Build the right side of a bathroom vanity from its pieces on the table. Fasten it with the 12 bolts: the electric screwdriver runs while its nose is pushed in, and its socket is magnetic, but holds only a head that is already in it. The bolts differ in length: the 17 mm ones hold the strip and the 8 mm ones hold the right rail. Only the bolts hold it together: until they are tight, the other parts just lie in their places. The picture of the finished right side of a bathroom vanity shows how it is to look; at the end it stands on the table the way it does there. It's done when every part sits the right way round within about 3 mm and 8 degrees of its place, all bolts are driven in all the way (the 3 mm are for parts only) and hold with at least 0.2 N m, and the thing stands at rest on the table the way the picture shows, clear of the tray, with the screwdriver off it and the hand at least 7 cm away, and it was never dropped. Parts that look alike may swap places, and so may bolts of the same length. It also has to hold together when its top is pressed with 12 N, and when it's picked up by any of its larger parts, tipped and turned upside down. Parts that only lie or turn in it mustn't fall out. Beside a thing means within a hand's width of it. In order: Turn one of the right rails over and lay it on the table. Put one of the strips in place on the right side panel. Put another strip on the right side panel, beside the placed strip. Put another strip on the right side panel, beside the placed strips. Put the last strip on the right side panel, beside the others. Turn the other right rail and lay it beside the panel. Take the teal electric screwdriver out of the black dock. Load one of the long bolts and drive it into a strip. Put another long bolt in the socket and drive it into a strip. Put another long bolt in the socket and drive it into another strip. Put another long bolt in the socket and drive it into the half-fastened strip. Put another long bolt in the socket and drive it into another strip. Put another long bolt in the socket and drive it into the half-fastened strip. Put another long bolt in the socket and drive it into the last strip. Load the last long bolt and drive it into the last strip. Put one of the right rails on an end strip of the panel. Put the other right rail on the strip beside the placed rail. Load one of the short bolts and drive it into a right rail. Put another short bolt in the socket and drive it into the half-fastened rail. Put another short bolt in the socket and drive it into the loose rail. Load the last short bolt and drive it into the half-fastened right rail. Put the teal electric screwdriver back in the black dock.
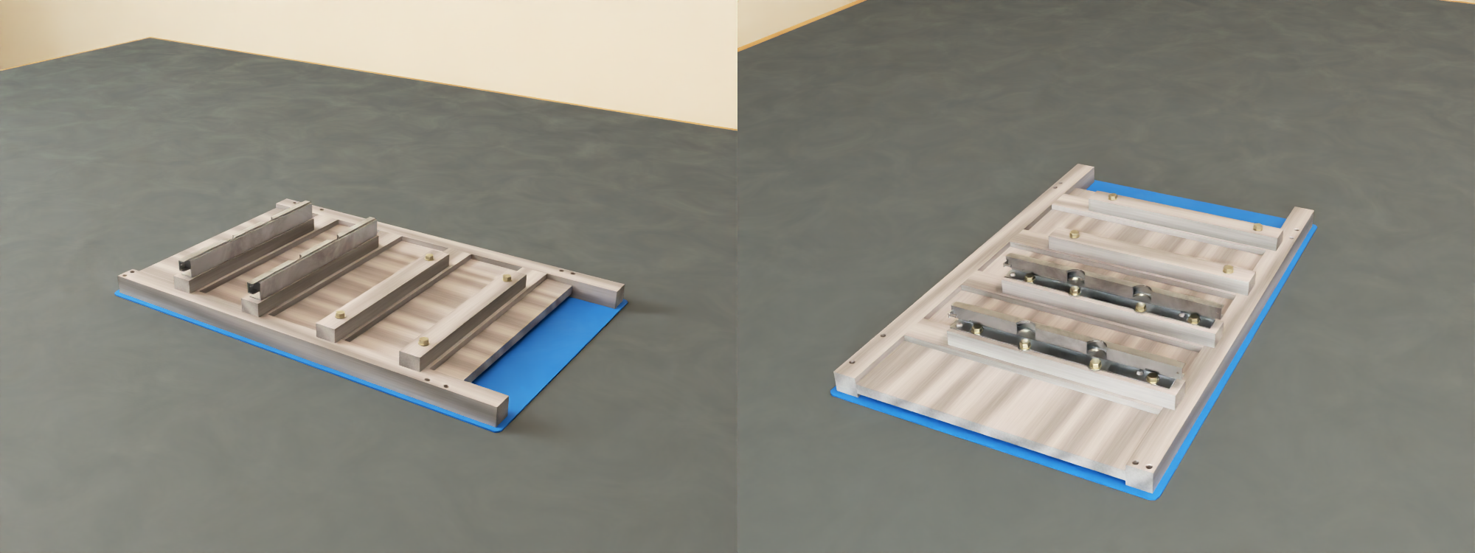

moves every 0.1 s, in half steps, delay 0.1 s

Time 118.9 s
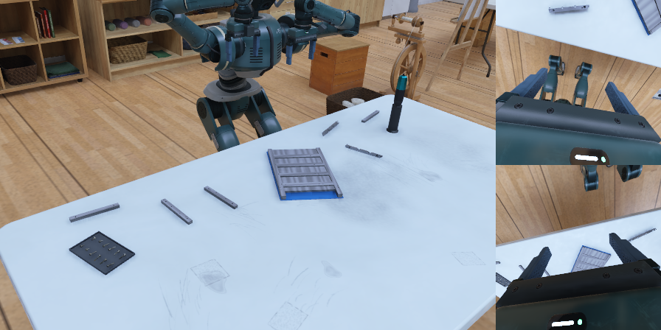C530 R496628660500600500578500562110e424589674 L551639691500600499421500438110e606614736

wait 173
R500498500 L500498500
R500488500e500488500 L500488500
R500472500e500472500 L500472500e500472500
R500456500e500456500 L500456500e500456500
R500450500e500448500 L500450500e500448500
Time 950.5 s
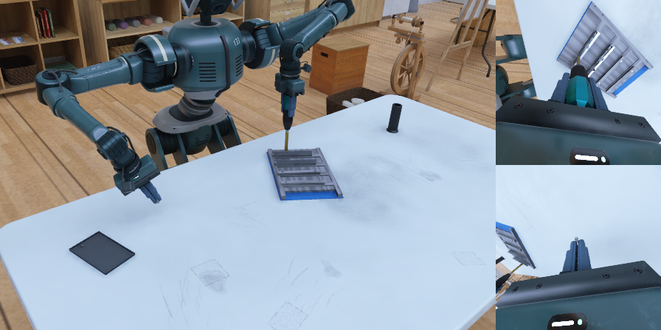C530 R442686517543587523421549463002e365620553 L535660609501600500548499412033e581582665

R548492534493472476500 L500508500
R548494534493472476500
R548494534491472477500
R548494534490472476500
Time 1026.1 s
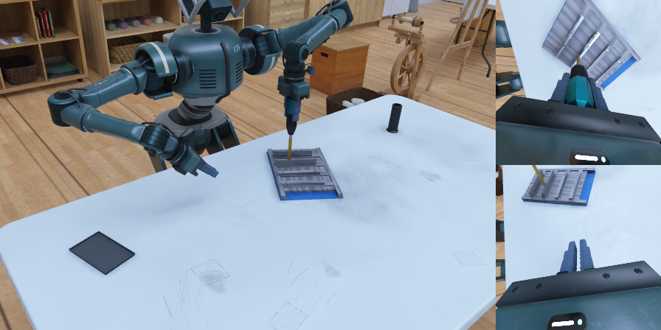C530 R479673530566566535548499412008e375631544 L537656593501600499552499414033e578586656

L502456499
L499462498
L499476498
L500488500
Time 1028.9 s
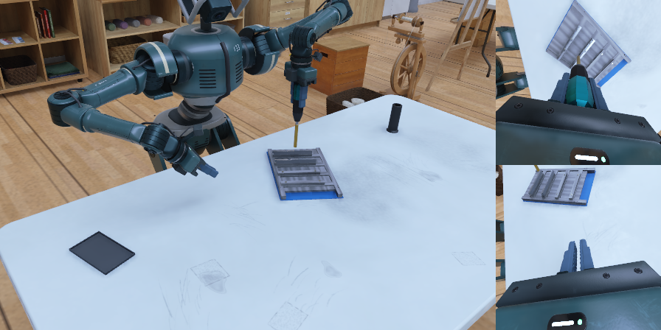C530 R479673530566566535548499412008e375631544 L544645598501600499552499414033e579585666

L589476563e516530588
L591476562
L592476564
L591478566
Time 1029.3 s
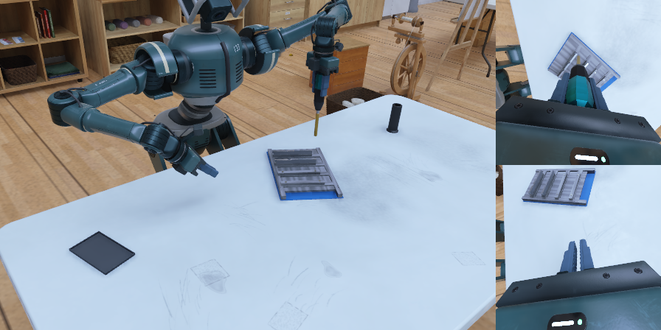C530 R479673530566566535548499412008e376631544 L563641611500600499552499414033e583592685

L590480567e496536568
L589482566
L588484564
L590486560
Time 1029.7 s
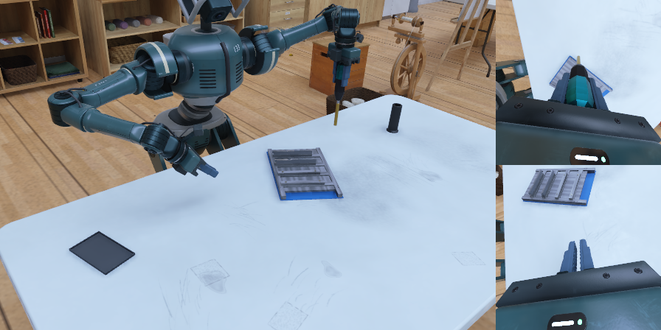C530 R479673530566566535548499412008e376631544 L582637626500600499552499415033e583601700

L592486559
L591486562e493518527
L590488565
L592490564
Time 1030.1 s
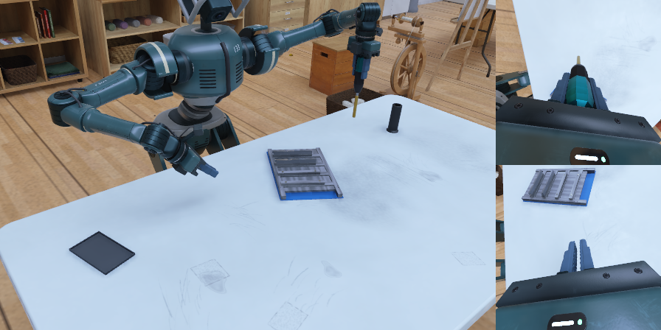C530 R479673530566566535548499412008e375631544 L601635639500600499552499415033e582607708

L591494562
L591496562
L592498564
L592498564
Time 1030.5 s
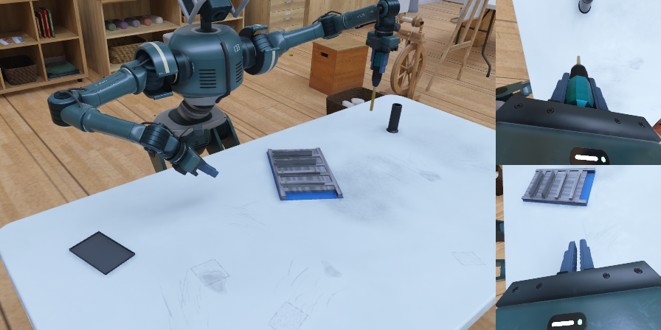C530 R479673530566566535548499412008e375631544 L620634653500600500552500415033e581610710

L588496561e504482484
L583494557
L578492551
L563494542
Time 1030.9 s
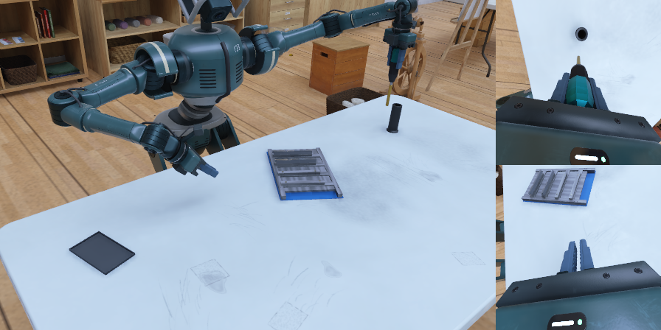C530 R479673530566566535548499412008e376631544 L639634666500600500552500415033e582607707

L544494530
L525494515
L513496506
hold
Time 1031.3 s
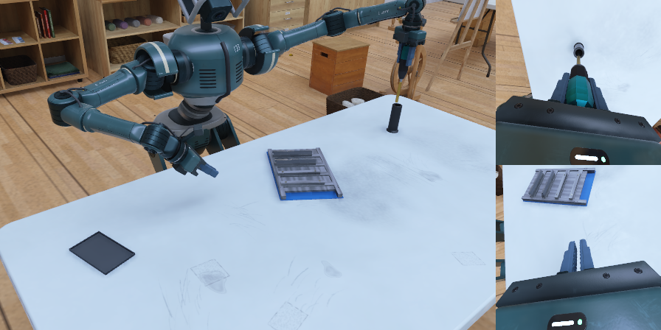C530 R479673530566566535548499412008e376631544 L648634673500600500552500415033e584604701

hold
hold
hold
hold
L500496500
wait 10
L499500503
L500506504
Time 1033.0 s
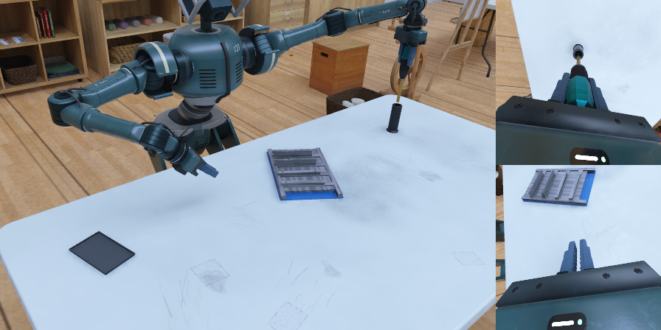C530 R479673530566566535548499412008e376631544 L649634673500600500552500415033e584604700

L500516504
L500526504
L499540503
L498554501
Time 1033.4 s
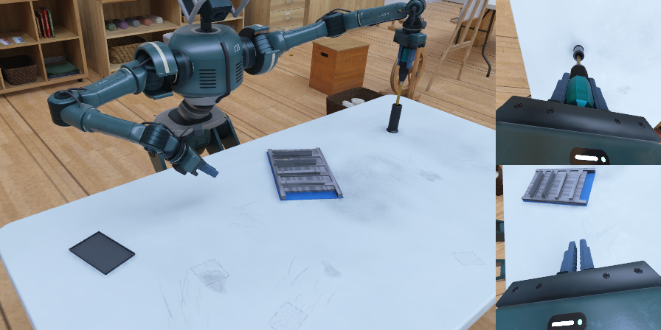C530 R479673530566566535548499412008e376631544 L649637674500600500552500415033e584606702

L500564500
L501564502
L499562503
L498556501
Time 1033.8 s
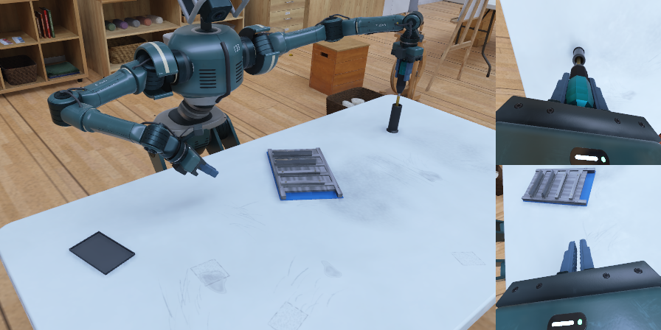C530 R479673530566566535548499412008e376631544 L650651675500600500552500415033e583612706

L497544499
L499528498
L500516500
L500510500
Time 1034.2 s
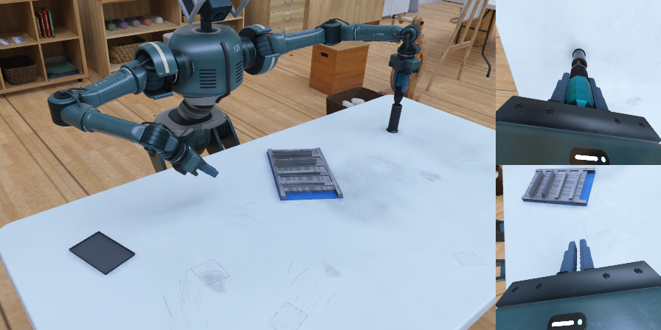C530 R479673530566566535548499412008e376631544 L649661674500600500552500415033e583615709

L500510500
L500508500
L500506500
L499504498
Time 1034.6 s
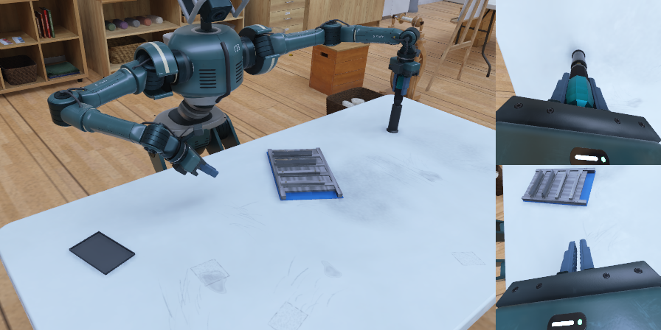C530 R479673530566566535548499412008e376631544 L650664675501600500552500414033e583616709

L497502499
hold
hold
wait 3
L497500499499500503522
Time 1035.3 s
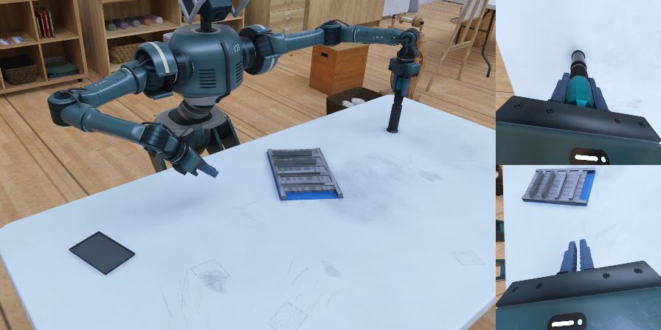C530 R479673530566566535548499412008e376631544 L650664675501600500552500415033e583616709

L497502499
hold
hold
hold
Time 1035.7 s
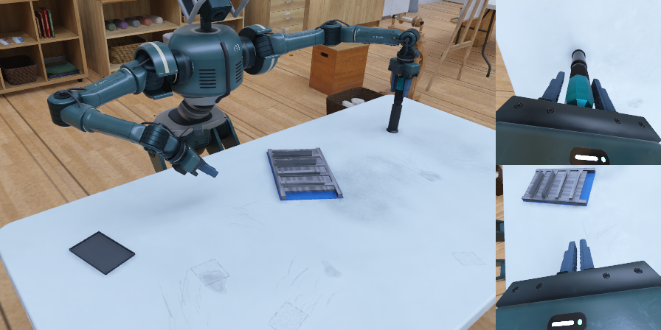C530 R479673530566566535548499412008e375631544 L650664674500600500552500415055e583616709

L500496500
L500490500
L500470500e501484497
L497448499
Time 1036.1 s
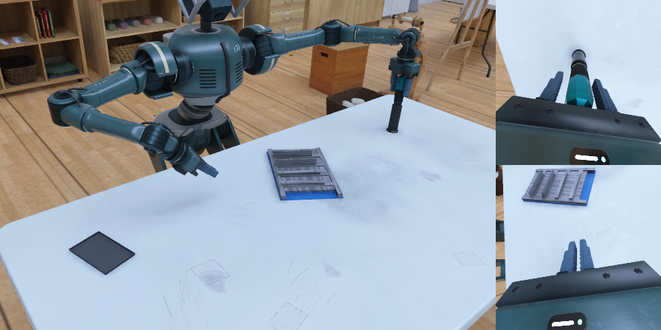C530 R479673530566566535548499412008e376631544 L650663674500600500552500415055e583616708

L497430499
L500422500
L502422499
L500432500
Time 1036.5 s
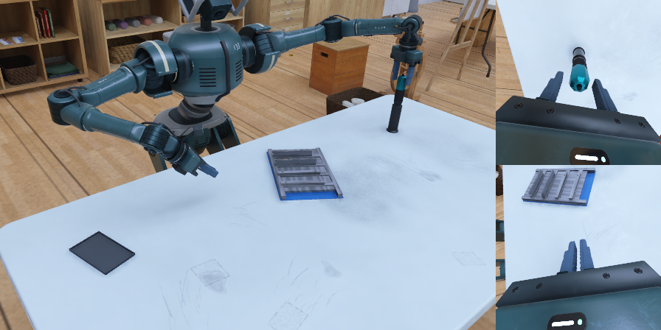C530 R479673530566566535548499412008e376630544 L649650674500600500552500415055e583611707

L500450500
L500472500
L500488500
hold
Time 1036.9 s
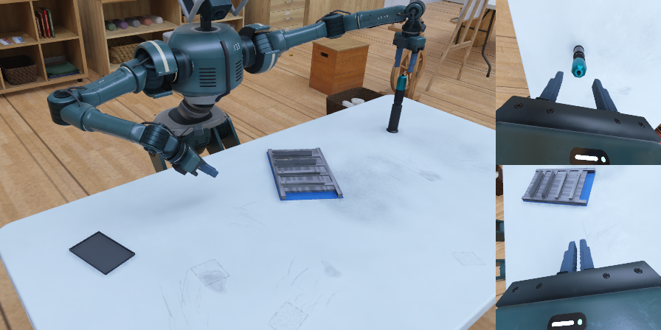C530 R479673530566566535548499412008e376630544 L649639674500600500552500415055e584607703

hold
hold
hold
hold
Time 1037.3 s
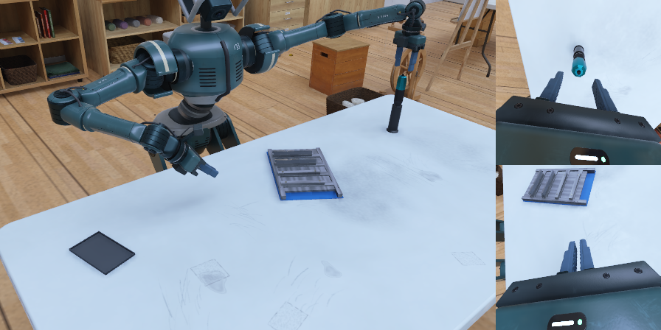C530 R479673530566566535548499412008e376630544 L649638674500600500552500415055e584607703

hold
hold
hold
hold
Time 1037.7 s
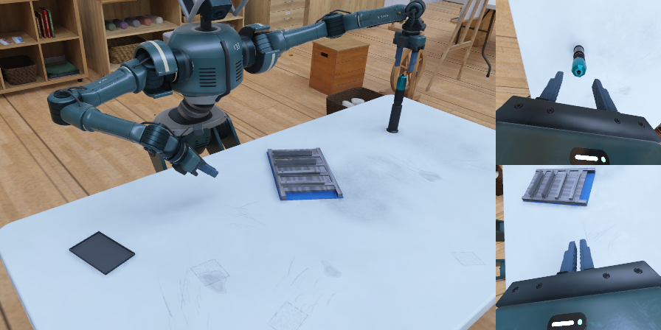C530 R479673530566566535548499412008e376630544 L649638674500600500552500415055e584607703

done
